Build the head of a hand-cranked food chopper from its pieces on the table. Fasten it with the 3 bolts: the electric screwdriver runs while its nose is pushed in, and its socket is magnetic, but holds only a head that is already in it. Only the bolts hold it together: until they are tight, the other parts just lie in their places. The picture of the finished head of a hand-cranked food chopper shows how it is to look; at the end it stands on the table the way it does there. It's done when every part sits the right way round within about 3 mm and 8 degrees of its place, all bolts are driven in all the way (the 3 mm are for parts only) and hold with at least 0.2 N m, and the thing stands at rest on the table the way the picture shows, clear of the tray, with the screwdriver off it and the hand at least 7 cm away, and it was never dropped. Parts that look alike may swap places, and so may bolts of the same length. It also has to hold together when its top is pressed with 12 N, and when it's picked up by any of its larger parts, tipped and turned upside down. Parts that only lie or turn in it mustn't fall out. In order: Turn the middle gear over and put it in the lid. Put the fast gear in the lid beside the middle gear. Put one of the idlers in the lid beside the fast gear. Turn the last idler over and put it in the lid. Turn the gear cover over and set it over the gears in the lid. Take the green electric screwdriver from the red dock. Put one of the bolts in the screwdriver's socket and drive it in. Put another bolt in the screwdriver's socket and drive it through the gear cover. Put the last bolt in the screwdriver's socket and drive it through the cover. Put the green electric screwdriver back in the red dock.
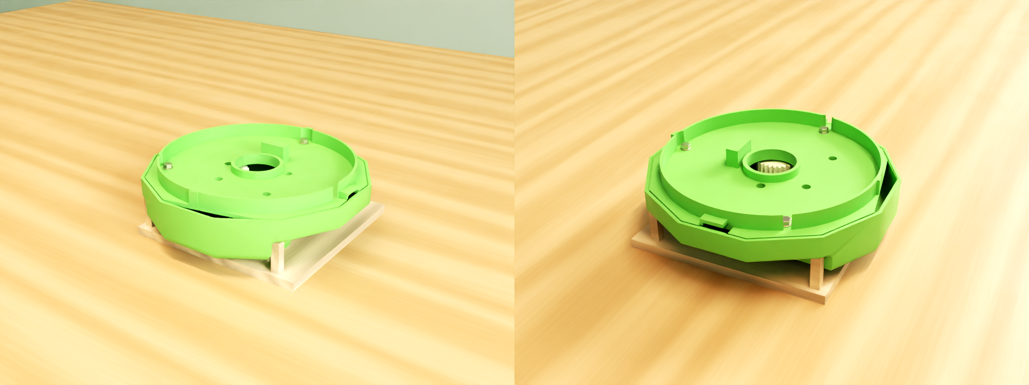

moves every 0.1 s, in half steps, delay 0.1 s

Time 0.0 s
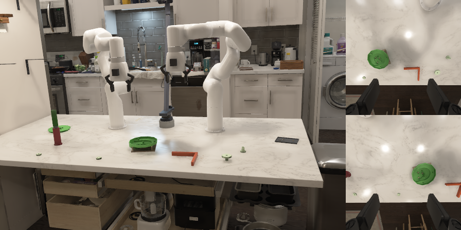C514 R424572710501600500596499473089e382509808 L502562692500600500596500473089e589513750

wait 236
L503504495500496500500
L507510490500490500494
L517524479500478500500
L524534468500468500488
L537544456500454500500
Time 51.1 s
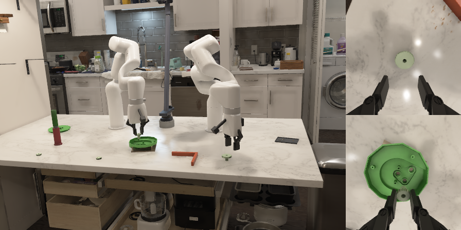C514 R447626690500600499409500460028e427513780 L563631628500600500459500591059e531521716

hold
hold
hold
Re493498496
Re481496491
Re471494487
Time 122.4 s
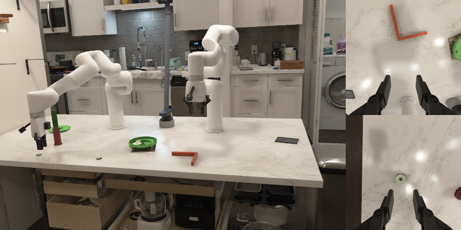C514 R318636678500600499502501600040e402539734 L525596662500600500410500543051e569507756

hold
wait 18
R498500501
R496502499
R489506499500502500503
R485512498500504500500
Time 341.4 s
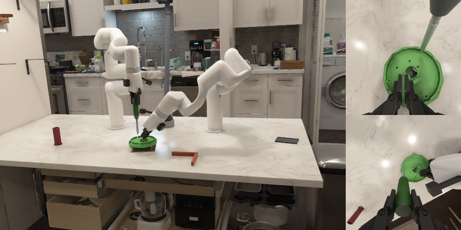C514 R445586697500600503557502418030e403506792 L455628678441576527551510585005e575534696

Le456452534
Le456456534
Le450458537
Le451460539
Le448462542
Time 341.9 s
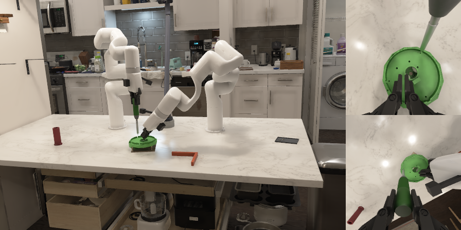C514 R445586697500600503557503418030e403506792 L455628678441576526551510586005e564523705

Le446466545
L500500500e443470548
Le445474547
Le450480544
Le455484540
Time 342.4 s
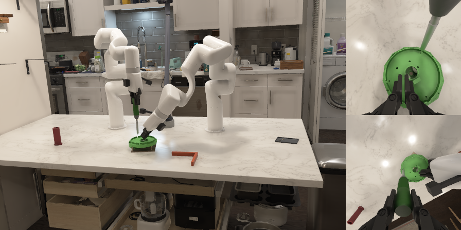C514 R445586697500600503557502418030e403506792 L455628678440576526551510586005e550516716

L500498500e465490531
hold
hold
hold
hold
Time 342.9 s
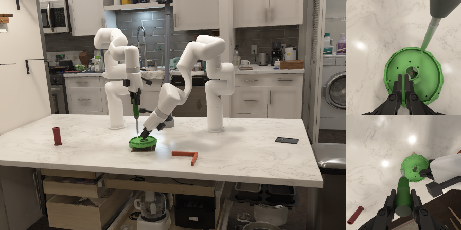C514 R445586697500600503557502418030e403506792 L455627678441576526551510586005e546514720

hold
hold
hold
hold
hold
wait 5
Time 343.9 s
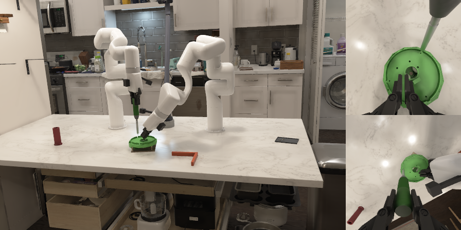C514 R445586697500600503557502418030e403506792 L455627678441576526551510586005e546514720

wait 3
L500502500
L500504500
L502508499e507504490
L502510499
L504514501
L501512502e508508483
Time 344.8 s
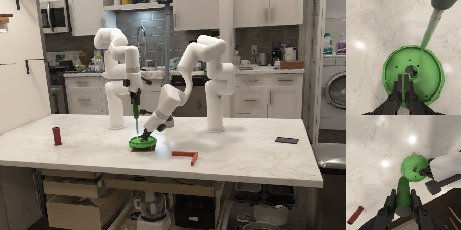C514 R445586697500600503557502418030e403506792 L456630679441576526551510585005e547515718

L502512499
L500508500
L499504502e507504490
L500502500
hold
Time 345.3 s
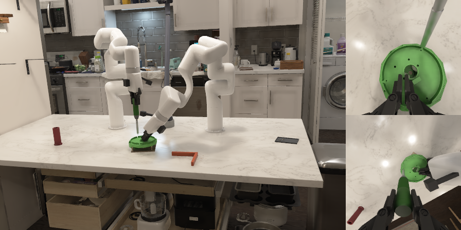C514 R445586697500600503557502418030e403506792 L456632679441576526551510586005e549517714

hold
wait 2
L500502500
L500504500
L500508500
L500510500
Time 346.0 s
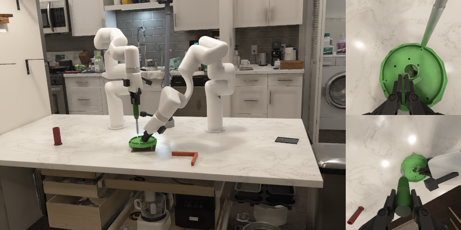C514 R445586697500600503557502418030e403506792 L456632678441576526551510586005e549517714

L500510500
hold
hold
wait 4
Le554528449
L500508500
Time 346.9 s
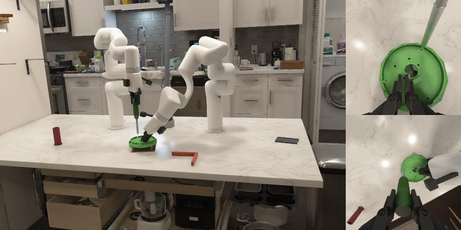C514 R445586697500600503557502418030e403506792 L456632679441577527551510585005e552518711

hold
L501506502
hold
hold
L502508499
hold
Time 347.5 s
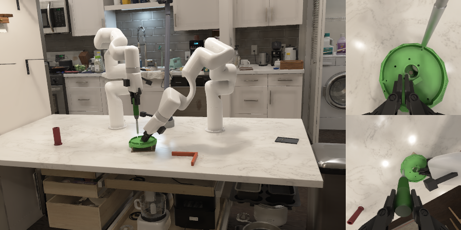C514 R445586697500600503557502418030e403506792 L456632678441576526551510585005e556520708

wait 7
R500500500
R500504500
R499508502
R499510502
R498510501
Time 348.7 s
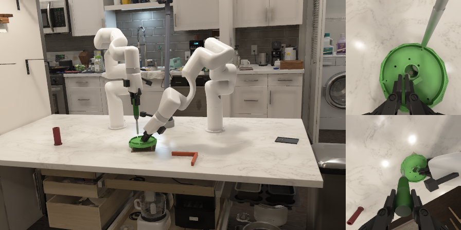C514 R445587698500600503557503418030e403506792 L456632678441576526551510585005e556520708

R499508498
R498508501
R498504501
R498502501
hold
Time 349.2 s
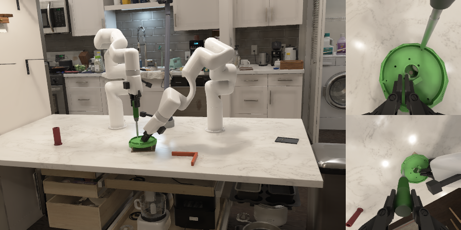C514 R444589698500600503557502418030e403506792 L456632678441576526551510585005e556520708

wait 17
R502500499
hold
R500502500
R500502500
hold
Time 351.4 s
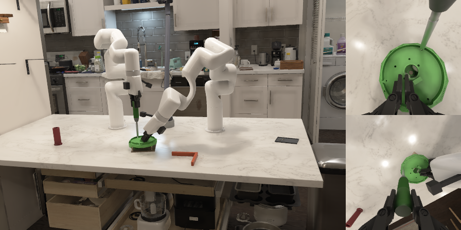C514 R444590698500600503557502418030e403506792 L456632678441576526551510585005e556520708

R500502500
R500502500
R500502500
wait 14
R498500501
hold
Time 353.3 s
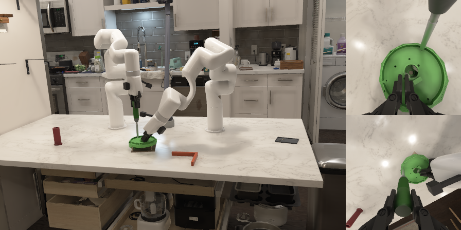C514 R444590698500600503557502418030e403506792 L456632678441576526551510585005e556520708

R496500499
hold
hold
R502500499
hold
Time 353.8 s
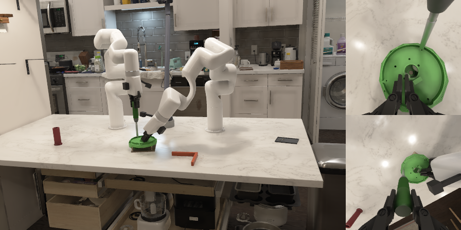C514 R444590698500600503557502418030e403506792 L456632678441576526551510585005e556520708

R502500501
hold
hold
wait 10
R502500499
hold
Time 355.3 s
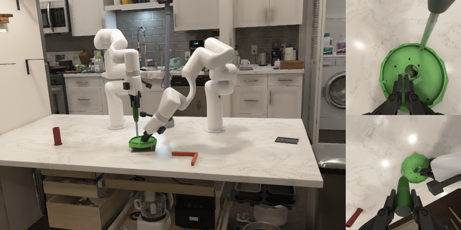C514 R444590698500600503557502418030e403506792 L456632678441576526551510585005e556520708

R504500499
R504500499
hold
R502500499
hold
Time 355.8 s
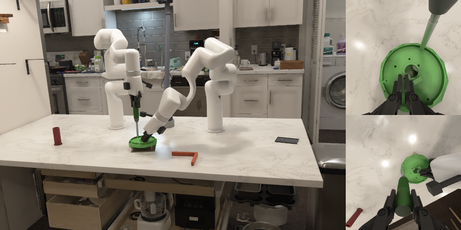C514 R445590698499600503557503418030e403506792 L456632678441576526551510585005e556520708

R500500500
R498500499
R498498499
hold
hold
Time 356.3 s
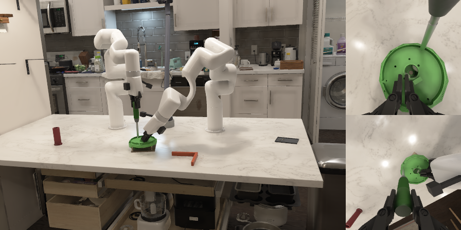C514 R445591698500600503557503418030e403506792 L456632678441576526551510585005e556520708

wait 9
R500500500
R500504500
R500510500
R500514500
R500514500
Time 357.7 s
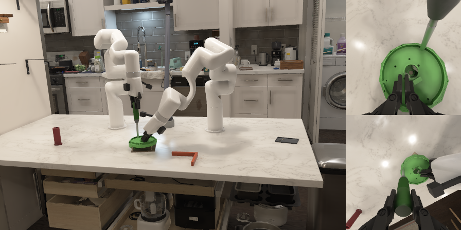C514 R445592697500600504557503418030e404506791 L456632678441576526551510585005e556520708

R498516501
hold
R498512501
hold
R499514502
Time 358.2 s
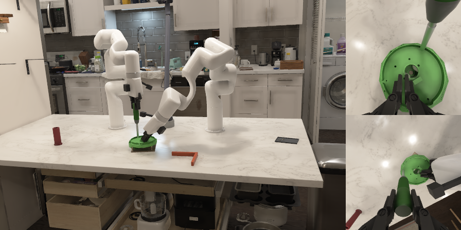C514 R445592697500600504557503418030e404506790 L456632678441576526551510585005e556520708

hold
hold
R498514501
hold
L502508501
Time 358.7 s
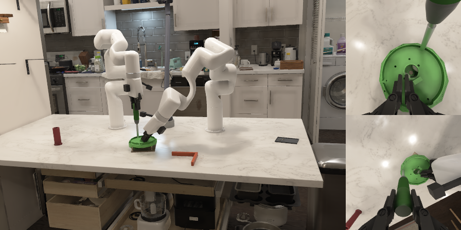C514 R445593697500600504557503418030e404506790 L456632678441576526551510585005e556520708

R499514502
hold
hold
hold
hold
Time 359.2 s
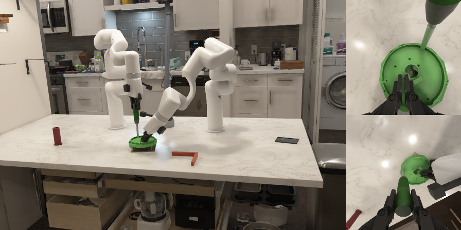C514 R445593697500600503557503418030e404506791 L456632678441576526551510585005e556520708

R498514501
hold
hold
R499514502
hold
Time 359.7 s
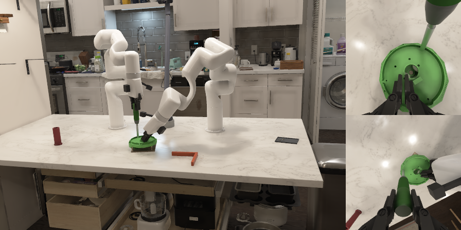C514 R445593697500600504557503418030e404506790 L456632678441576526551510585005e556520708

hold
hold
hold
R498514501
hold
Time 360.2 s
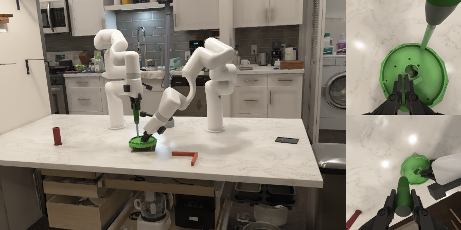C514 R445593697500600504557503418030e404506791 L456632678441576526551510585005e556520708

hold
hold
hold
R499514502
hold
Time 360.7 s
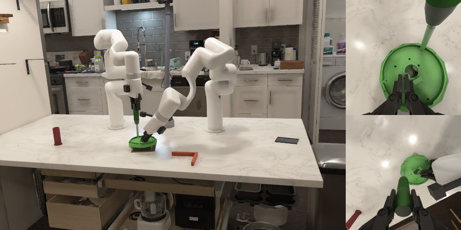C514 R445593697500600504557503418030e404506790 L456632678441576526551510585005e556520708

hold
hold
hold
hold
R498514501
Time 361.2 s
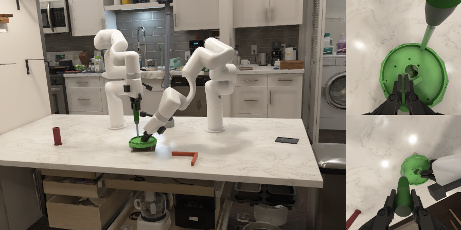C514 R445593697500600503557503418030e404506791 L456632678441576526551510585005e556520708

hold
hold
hold
hold
hold
hold
L502510501
hold
L502512501
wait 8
R500508500501500502500
R501504498
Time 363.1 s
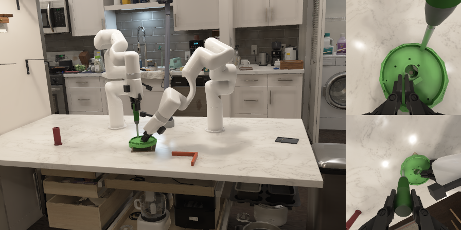C514 R445593697500600504557503418030e404507790 L456632678441576526551510585005e556520708

R503498495503500503500
R503496495503500503500
R504494493503500503500
R504490493503500503500 L502510501
R503486495503500503500
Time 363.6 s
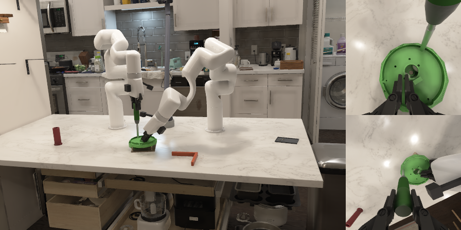C514 R446592696497600507557507418030e404507786 L456632678441576526551510585005e556520708

R501486498
hold
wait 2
L502512501
hold
R500492500
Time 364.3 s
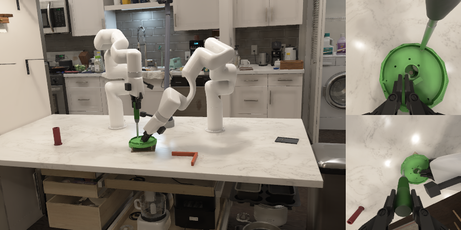C514 R446591695497600507557508418030e405507786 L456632678441576526551510585005e556520708

R500484500
R500474500
R501466502502500499500 L502510501
R502466501
R502474499
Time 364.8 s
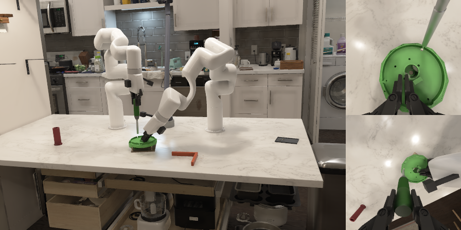C514 R446584696497600508557508418030e404507787 L456632678441576526551510585005e556520708

hold
R499496498
hold
hold
R500498500
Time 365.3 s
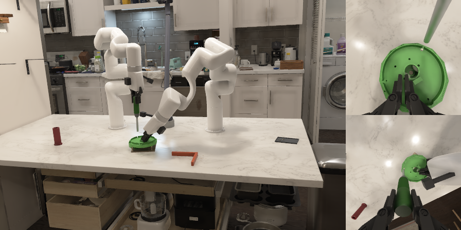C514 R446583696497600508557508418030e404507787 L456632678441576526551510585005e556520708

hold
hold
hold
hold
R500498500
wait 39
L502510501500500500504
R499496498499504498500
R496494495499510496500 L503508503500500500505
R492490488496520495500 L503504503
R491490482496530493500 L504498505
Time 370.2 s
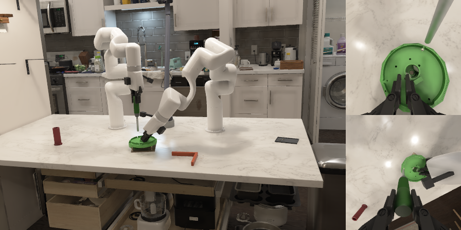C514 R446582695499600507553507415030e404507787 L456632678440576526551511585009e556520707

R489488478496544487500 L507488502499500498503
R484488473497554482500 L512478499
R483490470497560482500 L519470493
R482492468499560482500 L530472487
R482494468500560479500 L541474484502498499500e509478537
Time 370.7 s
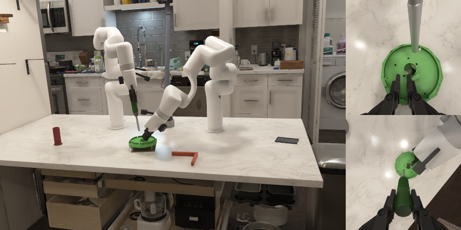C514 R442580688515599501507500400030e403507788 L459627677441576526551511585013e558517713

R480494466502562477500 L555478476505494496500
R483496470506558477500 L568484470508488493500
R486496473508556477500 L582492468511484488500
R483494470510556476500 L589500470513478486500e500484537
R482494468512556476500 L592504467515472481500
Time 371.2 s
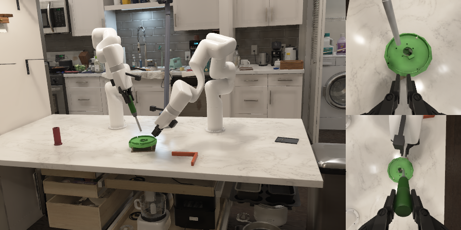C514 R438579680532594494461508408030e401507788 L475623671443578524543503590013e560511724

R484494465514556475500 L597508468517470480500
R484494465515556473500 L601508467517470480503
R484494465519556472500 L600508471517468480500e499494519
R482496466521552471500 L593508477515470481500
R483494470517544474500 L589508485514472483495
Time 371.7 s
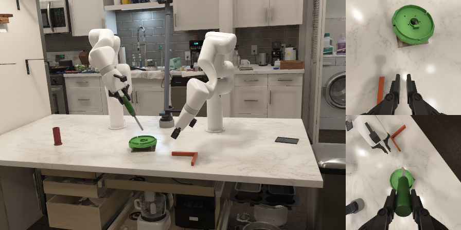C514 R433578671549586487426533441030e400507784 L500625663450584521515484598015e560509729

R489496476515536479500 L601512483513468482500
R491496484510526485500 L601510483511468482500
R493494490507516490500 L600508486511468482505
R496498495505508494500 L603508489512468484500
R499498498 L600510494512468484500
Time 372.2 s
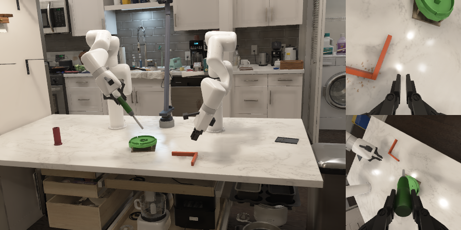C514 R431577666558580483421550465030e399508781 L529628659458589518481472594011e562509732

L601512496510466483500
L602508500510466483500
L601506504510466483500
L600506506510466485500
L598508509508466485500e502498506
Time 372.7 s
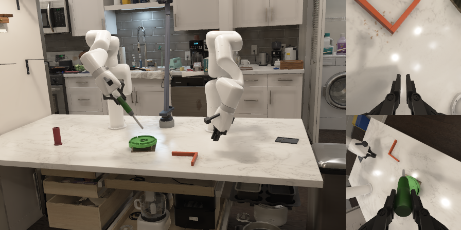C514 R431577666558580483421550465030e399508782 L555630659467593514450470581011e565508734

R500498500499500498500 L601506510506466486500
L595504512506466484500
L594506514506466486500
L590508517504468486500
L595508520504466486500
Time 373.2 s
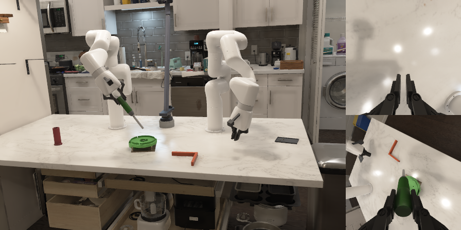C514 R431577666558580482421550465030e399508782 L577632662474596511426473562011e567508736

L597508524504464486500
L600510529504462484500
L599510534504462484500
L595510533502462487500
L599510538500460487500
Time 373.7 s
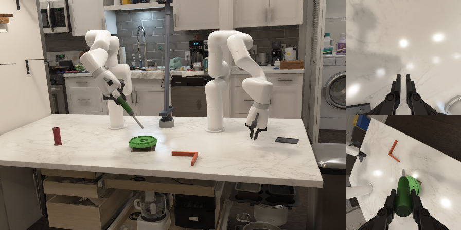C514 R431577666558580482421550465030e399508782 L606634671484598507406483529011e571509737

L593510540500462487500e527504513
L591510542500462485500
L585508542500464487500
L583508543499464488500
L584506544497462488500
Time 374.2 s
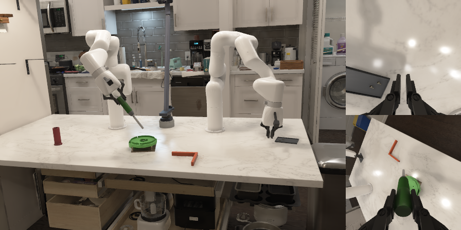C514 R431577666558579482421550465030e399508782 L627636680492600504400492499011e578510739

L567504539497466488500e521504517
L559504537497470490500
L541504528498480494500
L528502517499488496500
L512500507499494496500
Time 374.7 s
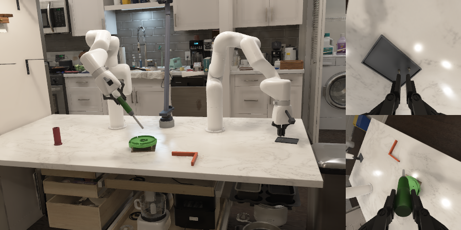C514 R431577666558580482421550465030e399508782 L642638689499600500404499474011e582511742

hold
hold
L500500500
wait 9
L499502498
L499506498500502500500
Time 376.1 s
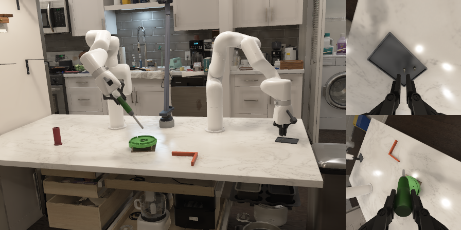C514 R431577666558580482421550465030e399508782 L643638690500600500404500472011e582511743

L499512496500504500500
L499516498500506500500
L498518499
L500516500500504500500
L499512498
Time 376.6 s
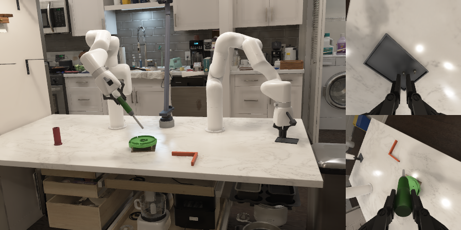C514 R431577666558580482421550465030e399508782 L642641690500600500403500476011e585512742

L500506500
L500502500
hold
hold
hold
